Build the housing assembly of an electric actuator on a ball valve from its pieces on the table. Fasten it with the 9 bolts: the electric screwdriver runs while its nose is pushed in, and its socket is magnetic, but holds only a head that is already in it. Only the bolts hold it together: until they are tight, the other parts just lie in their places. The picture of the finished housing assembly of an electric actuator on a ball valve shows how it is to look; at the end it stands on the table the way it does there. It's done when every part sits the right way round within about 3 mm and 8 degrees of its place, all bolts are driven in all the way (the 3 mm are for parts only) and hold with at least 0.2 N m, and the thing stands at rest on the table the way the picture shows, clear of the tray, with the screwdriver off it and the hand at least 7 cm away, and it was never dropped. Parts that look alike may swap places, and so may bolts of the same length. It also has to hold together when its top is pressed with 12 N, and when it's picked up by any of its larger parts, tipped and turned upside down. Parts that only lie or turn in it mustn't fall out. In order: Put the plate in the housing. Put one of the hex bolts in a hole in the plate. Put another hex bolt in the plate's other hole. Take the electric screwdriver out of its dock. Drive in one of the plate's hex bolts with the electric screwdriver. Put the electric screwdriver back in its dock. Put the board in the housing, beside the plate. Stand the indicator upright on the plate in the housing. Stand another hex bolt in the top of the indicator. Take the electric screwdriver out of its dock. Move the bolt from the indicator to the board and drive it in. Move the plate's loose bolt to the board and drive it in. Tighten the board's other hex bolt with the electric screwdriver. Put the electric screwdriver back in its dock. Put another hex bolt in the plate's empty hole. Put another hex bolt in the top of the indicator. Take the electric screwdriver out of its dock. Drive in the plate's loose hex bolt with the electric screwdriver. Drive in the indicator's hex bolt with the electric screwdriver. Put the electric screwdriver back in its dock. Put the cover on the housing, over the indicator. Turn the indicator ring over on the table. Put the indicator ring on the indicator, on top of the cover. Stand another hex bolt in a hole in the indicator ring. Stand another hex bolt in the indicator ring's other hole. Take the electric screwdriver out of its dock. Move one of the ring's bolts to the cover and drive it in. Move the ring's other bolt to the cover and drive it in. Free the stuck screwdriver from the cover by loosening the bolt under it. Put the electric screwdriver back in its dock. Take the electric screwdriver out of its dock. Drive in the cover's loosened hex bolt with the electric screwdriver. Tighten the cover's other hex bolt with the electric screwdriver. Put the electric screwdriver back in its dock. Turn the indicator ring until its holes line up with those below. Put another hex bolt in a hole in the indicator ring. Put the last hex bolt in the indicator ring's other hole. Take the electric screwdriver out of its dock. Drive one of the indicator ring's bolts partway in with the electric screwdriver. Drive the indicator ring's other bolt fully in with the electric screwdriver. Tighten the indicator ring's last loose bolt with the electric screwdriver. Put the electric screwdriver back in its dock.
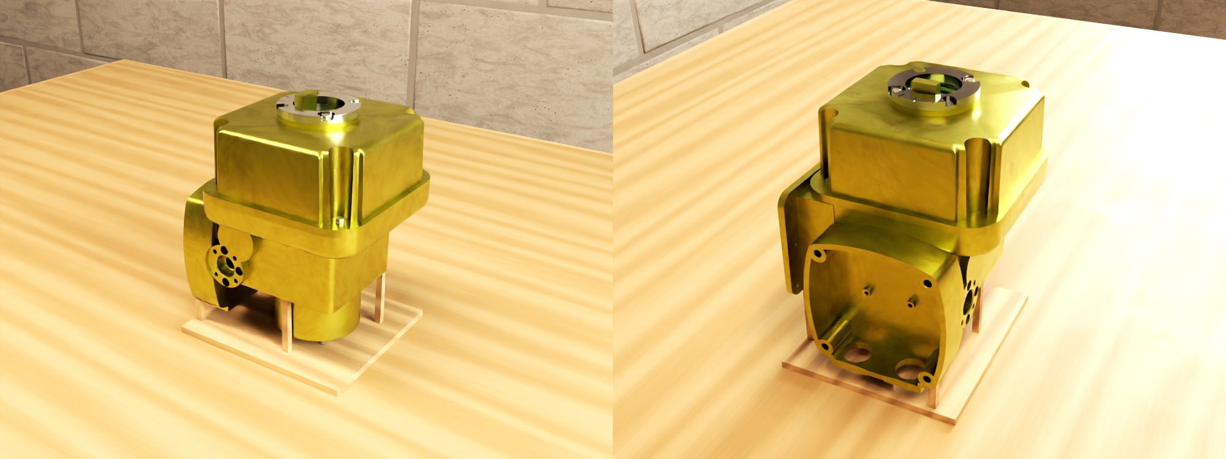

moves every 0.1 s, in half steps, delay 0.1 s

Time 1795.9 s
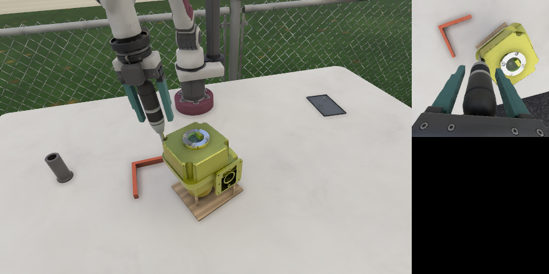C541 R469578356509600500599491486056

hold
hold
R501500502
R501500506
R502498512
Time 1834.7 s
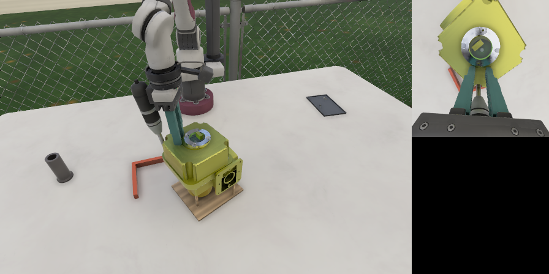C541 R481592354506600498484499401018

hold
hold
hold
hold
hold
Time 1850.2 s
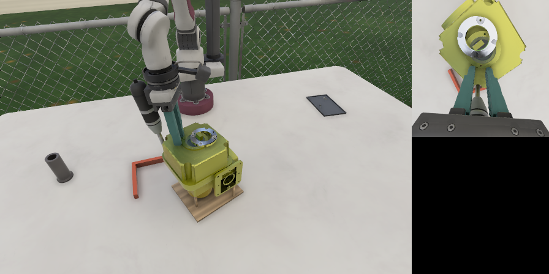C541 R481591354509600498484500401019

hold
hold
hold
hold
hold
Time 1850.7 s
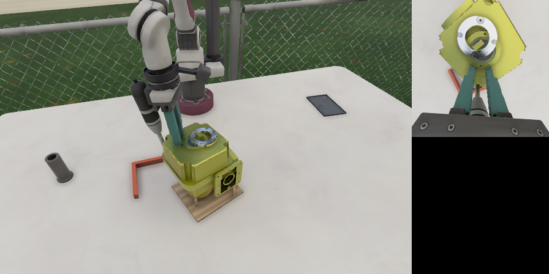C541 R481591354509600498484500401019

hold
hold
hold
hold
hold
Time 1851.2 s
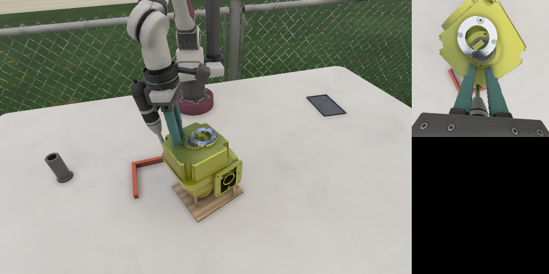C541 R481591354509600498484500401019

hold
hold
hold
hold
hold
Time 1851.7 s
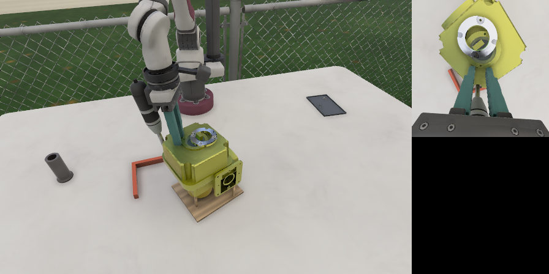C541 R481591354508600498484500401019

hold
hold
hold
hold
hold
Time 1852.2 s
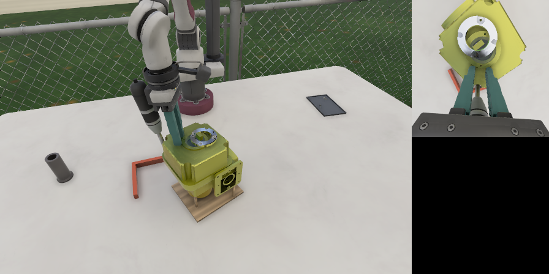C541 R481591354508600498484499401019

hold
hold
hold
hold
hold
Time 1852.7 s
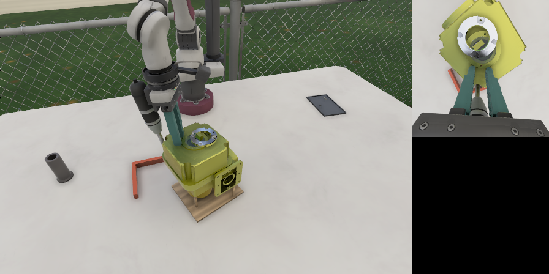C541 R481591354509600498484500401019

hold
hold
hold
hold
hold
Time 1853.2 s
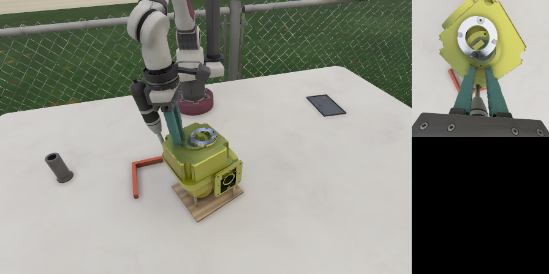C541 R481591354509600498484500401019

hold
hold
hold
hold
hold
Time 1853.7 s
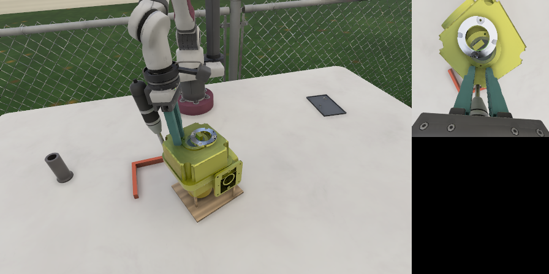C541 R481591354509600498484499401019

hold
hold
hold
hold
hold
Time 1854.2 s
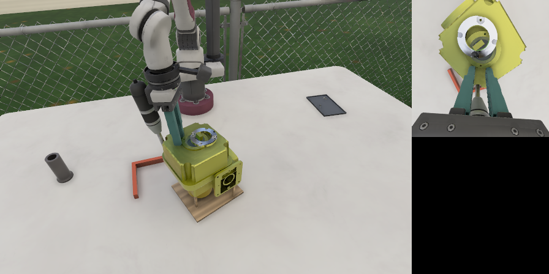C541 R481591354509600498484499401019

hold
hold
hold
hold
hold
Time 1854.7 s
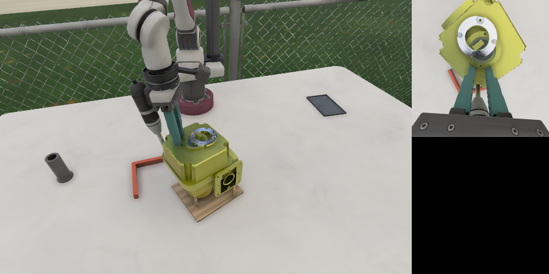C541 R481591354509600498483500401019

hold
hold
hold
hold
hold
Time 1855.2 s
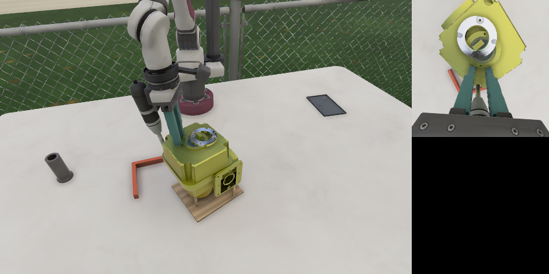C541 R481591354509600498483499401019

hold
hold
R515518503498498471500
hold
R515520503499498469500
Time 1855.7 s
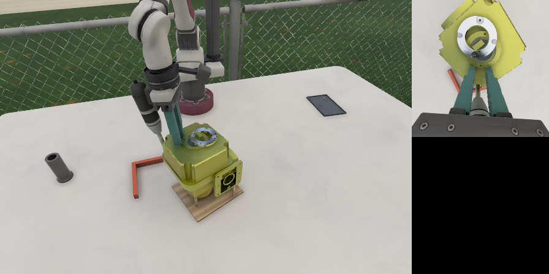C541 R481591354509600498484499401019

hold
hold
R515520503499500469500
hold
hold
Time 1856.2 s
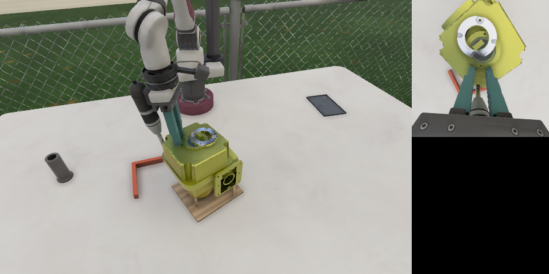C541 R481591354510599498483500401019

hold
hold
hold
hold
hold
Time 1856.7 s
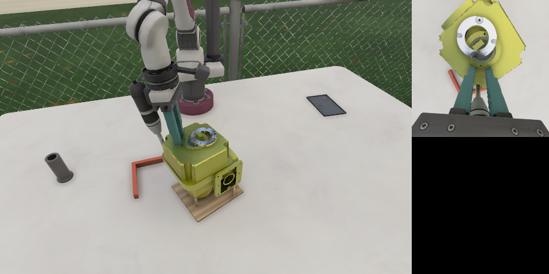C541 R481591354510600498483499401019

hold
hold
hold
hold
hold
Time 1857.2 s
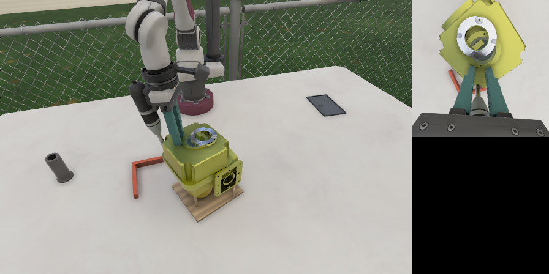C541 R481591354510599498483500401019

hold
hold
hold
hold
hold
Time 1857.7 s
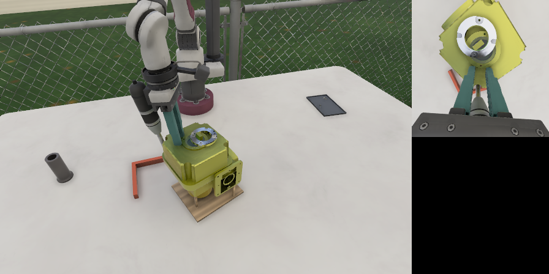C541 R481591354510599498483500401019

hold
hold
hold
hold
hold
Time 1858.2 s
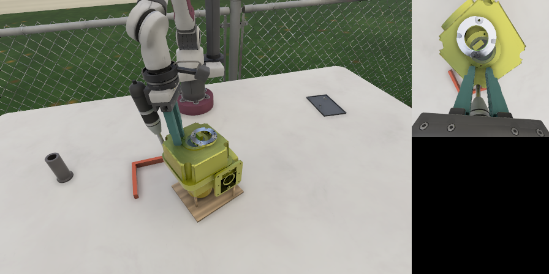C541 R481591354510600498483500401019

hold
hold
hold
hold
hold
